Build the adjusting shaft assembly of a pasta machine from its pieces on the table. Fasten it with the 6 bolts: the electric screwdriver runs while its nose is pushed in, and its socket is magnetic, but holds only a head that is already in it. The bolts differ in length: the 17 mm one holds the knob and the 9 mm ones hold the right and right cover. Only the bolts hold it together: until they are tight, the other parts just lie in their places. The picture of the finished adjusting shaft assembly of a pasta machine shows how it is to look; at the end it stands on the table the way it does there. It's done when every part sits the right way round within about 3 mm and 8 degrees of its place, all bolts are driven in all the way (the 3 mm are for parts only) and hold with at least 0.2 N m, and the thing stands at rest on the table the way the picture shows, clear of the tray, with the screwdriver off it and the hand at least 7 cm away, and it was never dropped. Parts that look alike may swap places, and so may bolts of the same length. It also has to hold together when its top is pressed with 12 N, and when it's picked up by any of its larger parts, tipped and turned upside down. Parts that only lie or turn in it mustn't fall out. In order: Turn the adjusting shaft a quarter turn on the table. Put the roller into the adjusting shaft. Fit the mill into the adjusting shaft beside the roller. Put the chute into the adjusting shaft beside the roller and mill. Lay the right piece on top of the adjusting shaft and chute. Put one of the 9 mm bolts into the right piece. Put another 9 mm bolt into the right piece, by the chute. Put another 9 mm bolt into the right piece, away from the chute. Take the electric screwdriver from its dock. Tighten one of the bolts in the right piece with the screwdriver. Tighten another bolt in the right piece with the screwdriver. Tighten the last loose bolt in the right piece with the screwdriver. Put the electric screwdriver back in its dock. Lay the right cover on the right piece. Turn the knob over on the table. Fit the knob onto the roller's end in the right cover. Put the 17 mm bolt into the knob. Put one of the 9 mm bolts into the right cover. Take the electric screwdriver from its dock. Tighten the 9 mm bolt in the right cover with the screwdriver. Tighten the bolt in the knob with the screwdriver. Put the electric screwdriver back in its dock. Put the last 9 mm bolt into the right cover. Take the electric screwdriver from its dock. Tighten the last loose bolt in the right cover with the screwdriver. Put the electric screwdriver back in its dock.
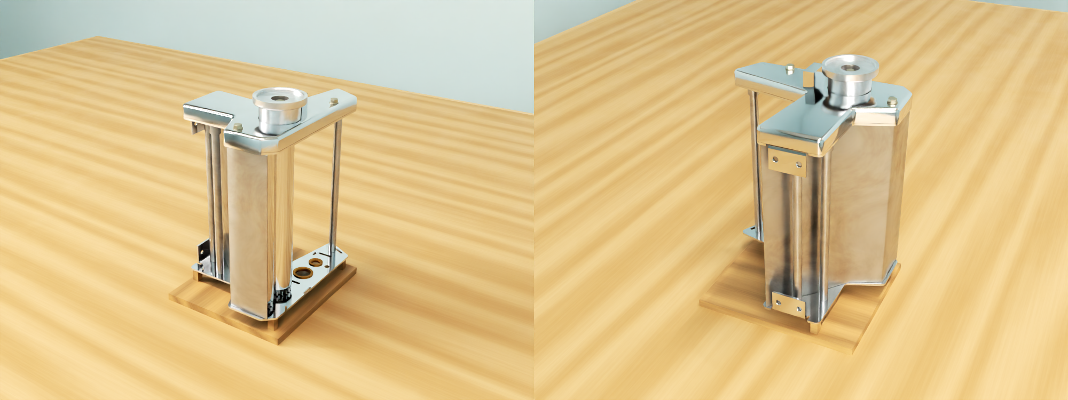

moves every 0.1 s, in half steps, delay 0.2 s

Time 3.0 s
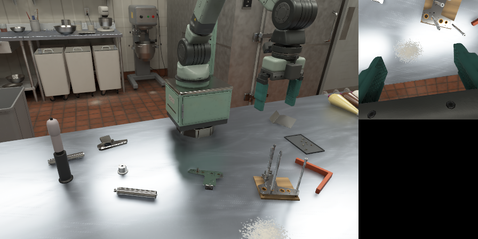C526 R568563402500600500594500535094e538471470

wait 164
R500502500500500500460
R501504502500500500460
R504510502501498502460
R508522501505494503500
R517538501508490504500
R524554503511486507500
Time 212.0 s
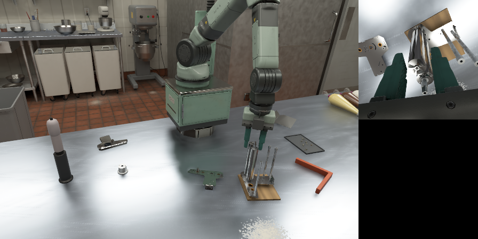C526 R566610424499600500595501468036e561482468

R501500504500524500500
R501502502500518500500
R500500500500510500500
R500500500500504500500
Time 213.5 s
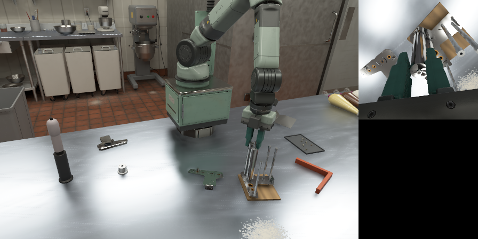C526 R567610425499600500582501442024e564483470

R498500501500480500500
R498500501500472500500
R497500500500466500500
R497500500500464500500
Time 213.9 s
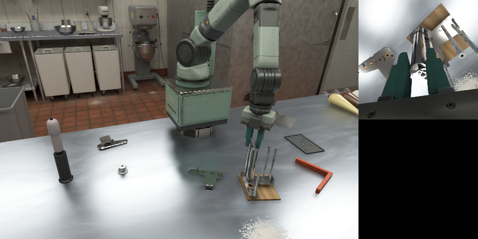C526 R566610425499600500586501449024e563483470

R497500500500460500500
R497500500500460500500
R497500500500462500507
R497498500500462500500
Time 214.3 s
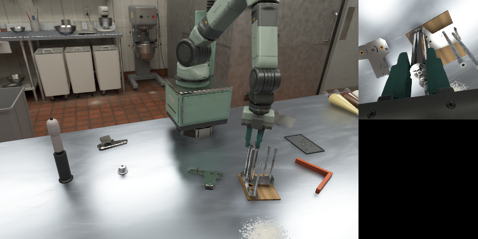C526 R566610425499600500597501474024e560482468

R497498500500462500500
R497498500500462500500
R497498500500462500500
R497498500500462500500
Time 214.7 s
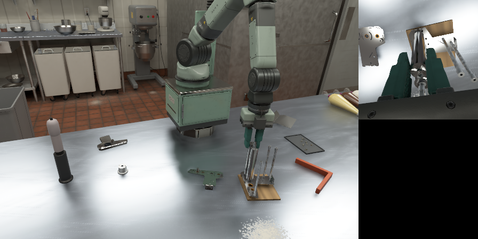C526 R565610425499600500600501502024e557481467

R497498500500462500500
R497498500500460500500
R496498501500460500500
R496500501500464500500
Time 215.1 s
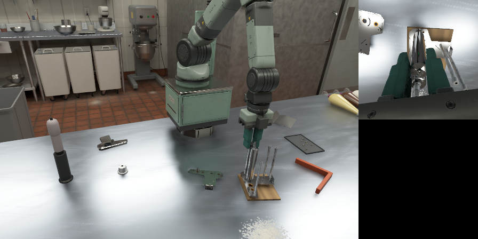C526 R565610425500600500595501531024e553480465

R497500500500468500500
R497502500500474500500
R498500501500482500500
R498500501500490500500
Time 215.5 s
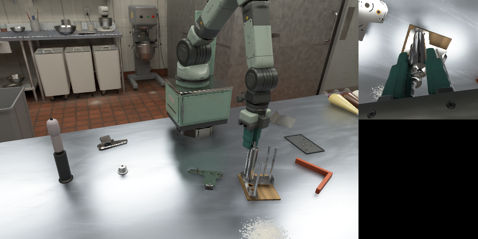C526 R564610425500600500583500555024e550480464

hold
R500500500500498500500
hold
hold
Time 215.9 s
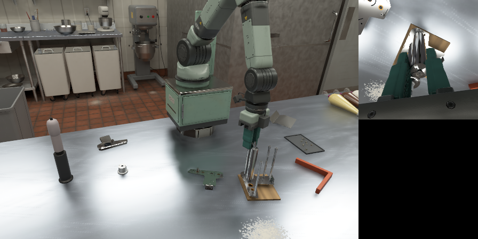C526 R564610425500600500578500563024e549480463

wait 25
R500502500500500500515
R500502500500500500512
hold
hold
hold
R500500500500502500500
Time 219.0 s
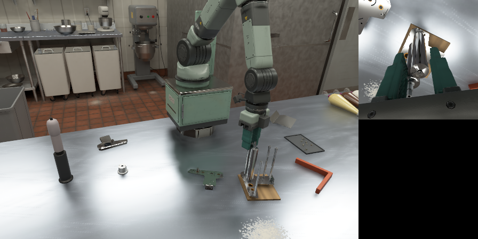C526 R564610425500600500578500563036e549480463

R502500499500508500500
R500500497500516500500
R502500496500522500500
R502500496500528500500
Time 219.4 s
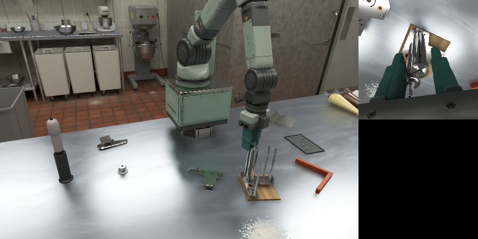C526 R564610425500600499580500559036e549480463

R503500495500534500500
R503500495500538500500
R503500495500538500500
R504500492500536500500
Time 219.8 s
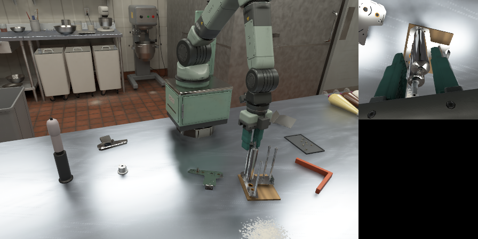C526 R565610424500600499592500540036e551480464

R504500492500536500500
R502500487500530500500
R503500482500524500500
R501500476500516500500
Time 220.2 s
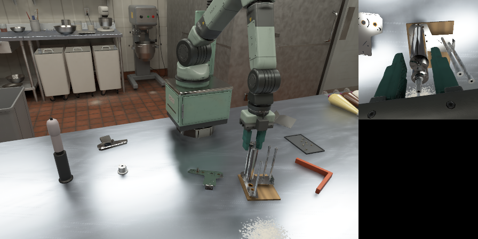C526 R565610422500600499599501514036e555481464

R501500476500508500500
R500500479
R500500484
R499500490
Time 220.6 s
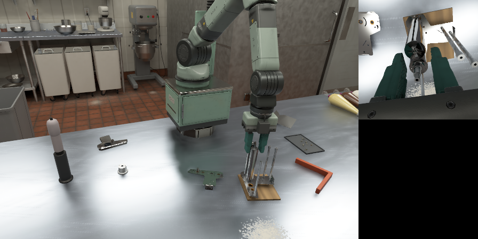C526 R566610417499600500600501503036e556483463

R500500497
hold
R500500500500500500487
R500500500
hold
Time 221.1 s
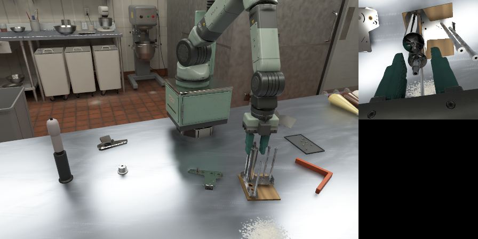C526 R566610416500600499600501503036e556484462

hold
hold
hold
hold
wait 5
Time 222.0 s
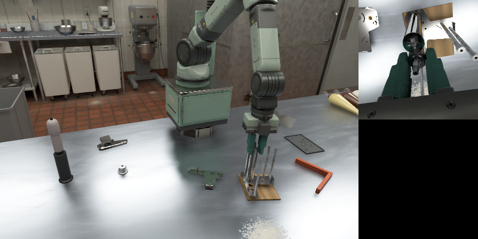C526 R566610416500600499600500503024e556484462

hold
hold
hold
hold
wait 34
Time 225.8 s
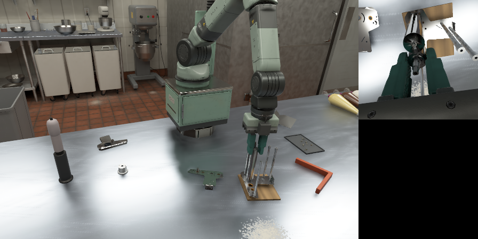C526 R566610416500600499600500503024e556484462

hold
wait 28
R500500500500500500512
hold
hold
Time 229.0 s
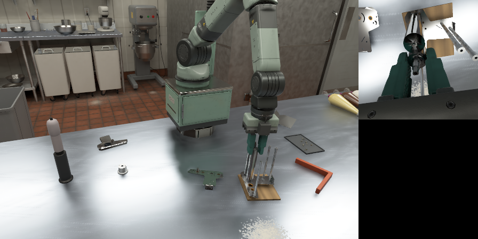C526 R566610416500600499600500503024e556484462

hold
hold
R498500504
R499500508
R502500514501502502500
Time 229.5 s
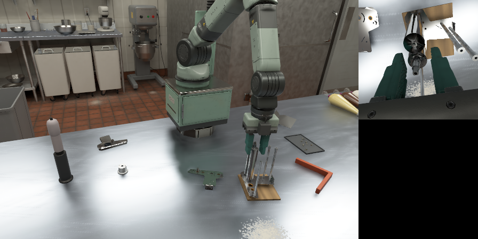C526 R566610416500600499600500503036e556484462

R502500521501504502500
R501500523500508500500
R501500523500516500500e513494518
R501500520500524500500
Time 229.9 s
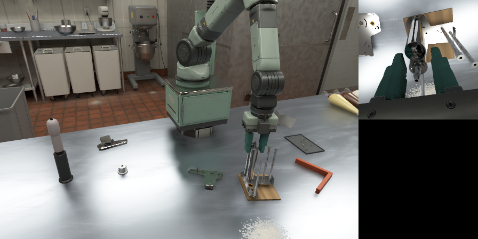C526 R566610419499600500600501502036e557483464

R503500513500530500500
R502500509500536500500
R504500507500538500500
R502500506500538500500
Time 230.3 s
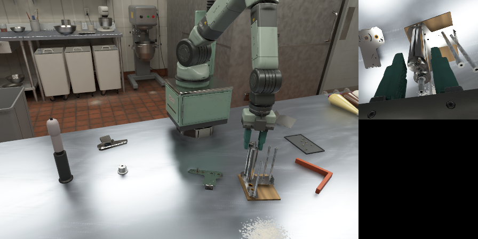C526 R566610423499600500599501485036e559482467

R502500506500536500500
R501500504500534500500
R501500504500530500500
R503500503500522500500
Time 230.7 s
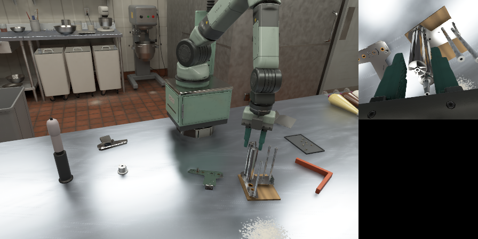C526 R566610424499600500591501458036e562483469

R501500502500512500500
R500500500500506500500
hold
hold
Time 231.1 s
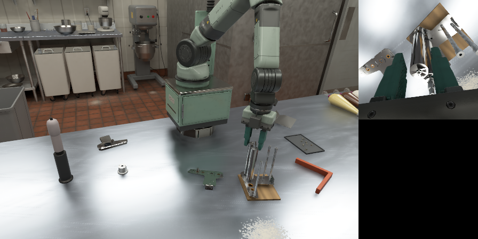C526 R567610425499600500583501444036e564483470

R500500500500500500485
hold
hold
hold
